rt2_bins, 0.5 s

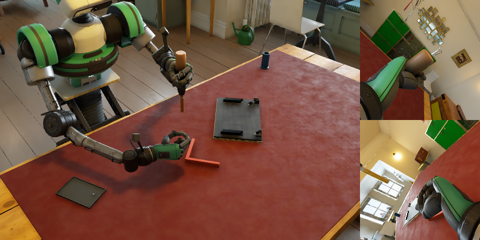R 600 70 896, -34 94 11, 94 34 -3, 0, tips 17 39 106, 19 51 108, 6 44 70, -10 41 63, -21 40 57. L 632 3 1151, 54 -84 -2, -84 -54 -2, 0, tips 15 -49 121, 23 -43 123, 5 -46 123, -9 -33 64, -21 -36 65. Base. Camera 1409 -653 1720, -62 54 -58, 66 75 0

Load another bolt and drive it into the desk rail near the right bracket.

0 128 128 128 128 128 128 254 128 128 128 128 128 128 128 128 128 128 128 128 128 128 128 119 120 75 135 127 96 255 128 128 128 128 128 128 128 128 128 128 128 128 128 128 128 128 128 128
